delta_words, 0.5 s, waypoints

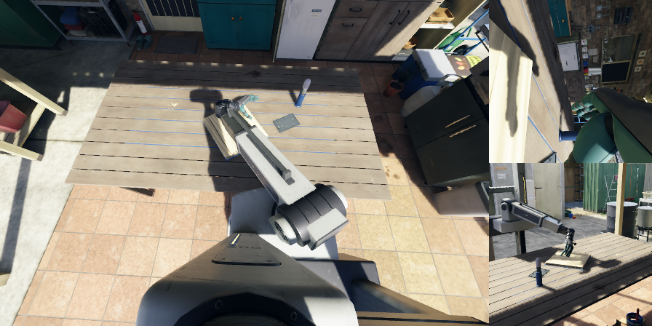R 47 783 652, 72 70 1, 21 -23 95, 93, tips 15 -10 122, 21 103 119, 4 105 123, -13 106 119, -28 101 98. Base. Camera 884, 0 93 36, 100 0 0

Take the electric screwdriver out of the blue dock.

R right 153 up 20 away 65 tipnear 15 ccw 13 tipright 26 close 1t500500500i499500500m500500500r500501500l500500500
